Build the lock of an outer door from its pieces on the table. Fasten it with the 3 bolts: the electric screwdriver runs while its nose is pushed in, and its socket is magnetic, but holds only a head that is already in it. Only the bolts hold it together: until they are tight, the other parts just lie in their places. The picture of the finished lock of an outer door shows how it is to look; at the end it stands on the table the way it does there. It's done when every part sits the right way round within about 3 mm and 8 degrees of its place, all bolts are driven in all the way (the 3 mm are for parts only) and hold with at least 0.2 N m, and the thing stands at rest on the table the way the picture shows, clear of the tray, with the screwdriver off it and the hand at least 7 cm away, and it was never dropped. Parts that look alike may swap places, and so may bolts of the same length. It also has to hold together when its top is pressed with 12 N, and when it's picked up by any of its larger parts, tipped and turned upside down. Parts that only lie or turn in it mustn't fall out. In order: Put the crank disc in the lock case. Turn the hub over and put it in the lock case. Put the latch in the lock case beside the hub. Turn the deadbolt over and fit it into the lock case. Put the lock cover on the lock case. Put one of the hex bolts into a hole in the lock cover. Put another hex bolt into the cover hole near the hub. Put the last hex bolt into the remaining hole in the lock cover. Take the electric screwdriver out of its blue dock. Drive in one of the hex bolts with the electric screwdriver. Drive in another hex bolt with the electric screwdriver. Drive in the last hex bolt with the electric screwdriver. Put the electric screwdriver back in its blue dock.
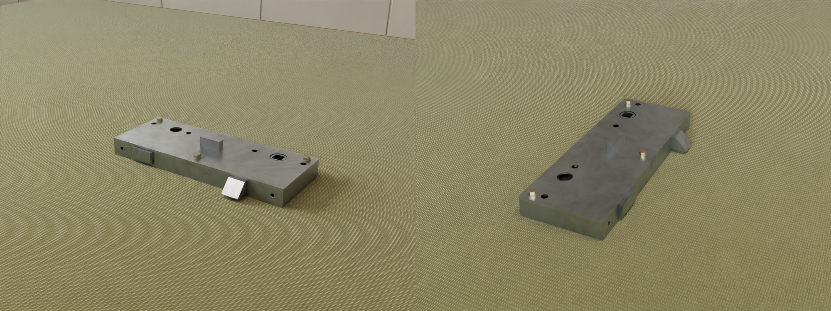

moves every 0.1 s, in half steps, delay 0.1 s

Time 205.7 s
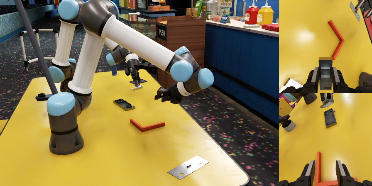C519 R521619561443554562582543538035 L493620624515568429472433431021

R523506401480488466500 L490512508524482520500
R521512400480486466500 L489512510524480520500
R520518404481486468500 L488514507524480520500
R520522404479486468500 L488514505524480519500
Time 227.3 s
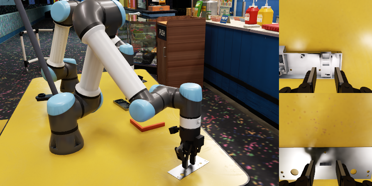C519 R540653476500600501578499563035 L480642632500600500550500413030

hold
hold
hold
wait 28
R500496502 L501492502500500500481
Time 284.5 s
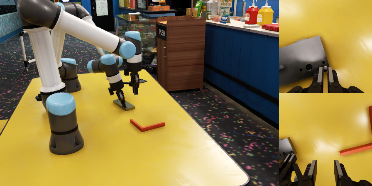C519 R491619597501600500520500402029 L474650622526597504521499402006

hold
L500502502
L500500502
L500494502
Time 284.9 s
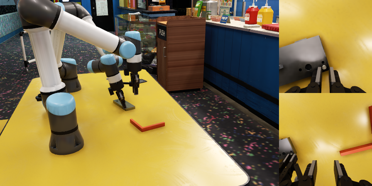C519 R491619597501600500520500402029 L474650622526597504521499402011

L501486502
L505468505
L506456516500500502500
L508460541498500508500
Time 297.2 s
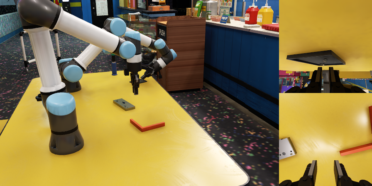C519 R491619597501600500520500402029 L503649764420558486517500401011

L496512499
L498508500
L500506500
L500506500
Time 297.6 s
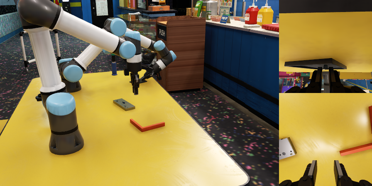C519 R491619597501600500520500402029 L503652763419558487516500401011

hold
L500502500
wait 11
L500502500500500500495
hold
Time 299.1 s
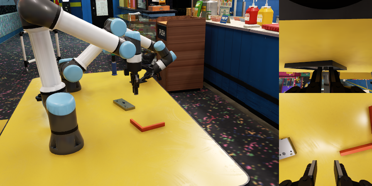C519 R491619597501600500520500402029 L503652764419558487516500401011

hold
hold
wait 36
L499496498
L498484493
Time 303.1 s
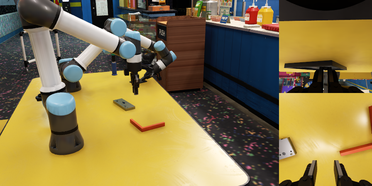C519 R491619597501600500520500402029 L503652763419558487516500401006

L495470486
L487458478499502496500
L477456459499502489500
L471462437497502479500
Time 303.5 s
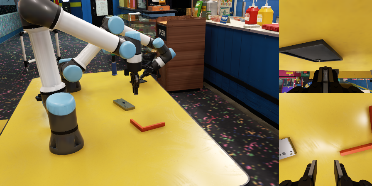C519 R491619597501600500520500402029 L501645760421559487516499401006

L465476419497502470500
L462486414496502466500
L461490410497504464500
L463490410497504464500
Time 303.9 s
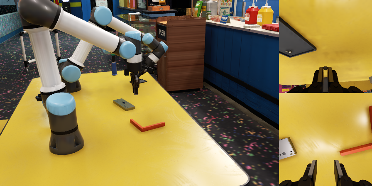C519 R491619597501600500520500402029 L493641742435575487513494401006

L463488410497504464500
L459486415497506464500
L460486414497506462500
L462490412499504465500
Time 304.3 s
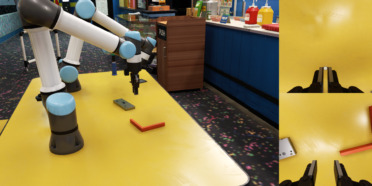C519 R491619597501600500520500402029 L484638723456589488506489401006

L463492410499506465500
L462494412499506465500
L460496415501506465500
L458502415501506465500
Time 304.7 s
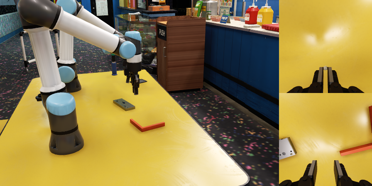C519 R491619597501600500520500402029 L476637703480597489499488401006

L459504411501506463500
L460506412501506465500
L460506412503506466500
L457508411503506464500
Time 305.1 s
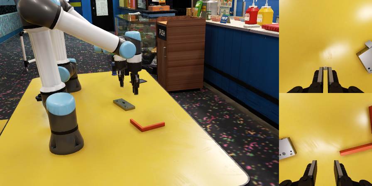C519 R491619597501600500520500402029 L467638684505599491491491401006

L457508411503508464500
L459508411504506466500
L464514421503504472500
L474528440502504482500
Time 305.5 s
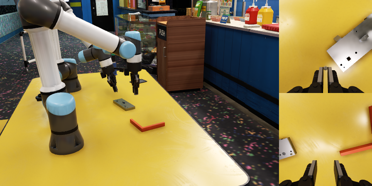C519 R491619597501600500520500402029 L458639664530595494485498401006

L485536461501502490500
L493534480
L497524489
L499512496
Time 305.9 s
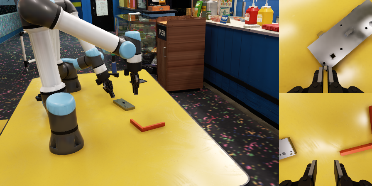C519 R491619597501600500520500402029 L454646657536593494484500401006

hold
hold
hold
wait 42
L500502498500500502500
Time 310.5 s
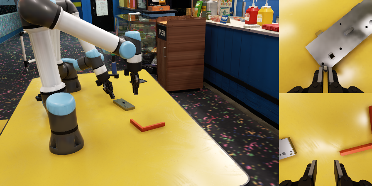C519 R491619597501600500520500402029 L454647657536593494484500401006

L499506498
L499510498
L500508498
L500506500
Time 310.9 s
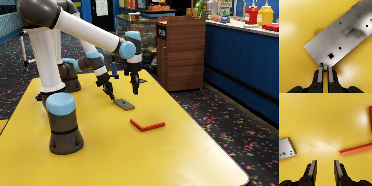C519 R491619597501600500520500402029 L454648656536593494484500401006

L500506500
hold
L500502500
L500502500
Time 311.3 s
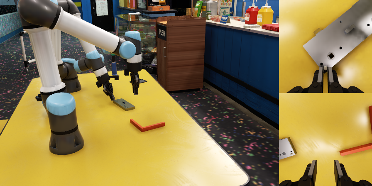C519 R491619597501600500520500402029 L454649656536593494484500401006

hold
hold
hold
hold
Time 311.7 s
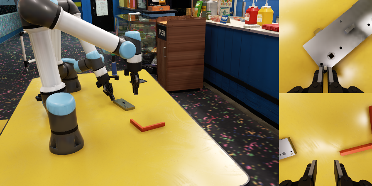C519 R491619597501600500520500402029 L454649656536593494484500401006

hold
hold
hold
L500502500
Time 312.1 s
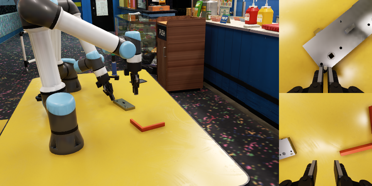C519 R491619597501600500520500402029 L454649656536593494484500401006

hold
L500502500
L500502500
hold
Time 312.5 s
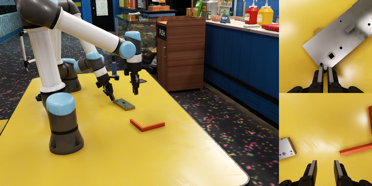C519 R491619597501600500520500402029 L454650656536593494484500401006

hold
hold
hold
hold
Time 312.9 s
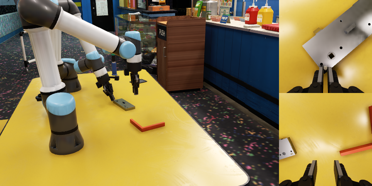C519 R491619597501600500520500402029 L454650656536593494484500401006

hold
hold
hold
hold
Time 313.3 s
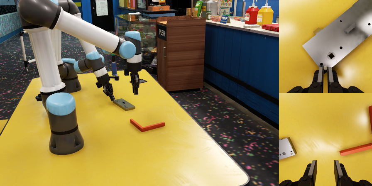C519 R491619597501600500520500402029 L454650656536593494484500401006

hold
hold
hold
hold
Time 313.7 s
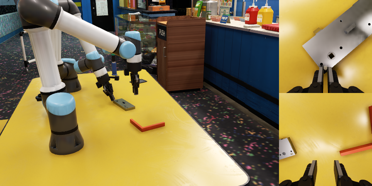C519 R491619597501600500520500402029 L454650656536593494484500401006

hold
hold
hold
hold
hold
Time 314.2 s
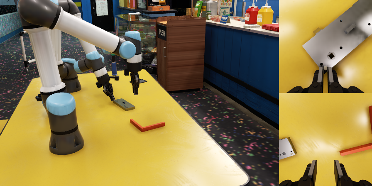C519 R491619597501600500520500402029 L454650656536593494484500401006

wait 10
L500500500500500500505
hold
hold
hold
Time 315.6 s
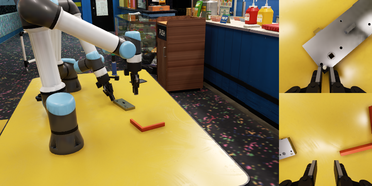C519 R491619597501600500520500402029 L454650656536593494484500401011

L500498498
L502494499
L502490500
L503474505
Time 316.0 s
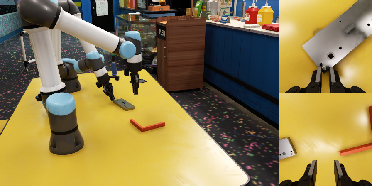C519 R491619597501600500520500402029 L454649656536593494484500401011

L506456510502500500500
L510454525508504502500
L512464542516510504500
L517476556522516503500
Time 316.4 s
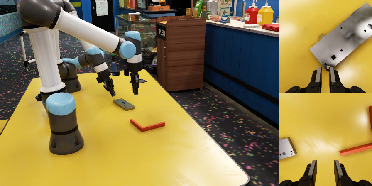C519 R491619597501600500520500402029 L456642659535594495482502402011

L519484565528520505500
L520488567531522508500
L522488567531522508500
L520492567531522510500
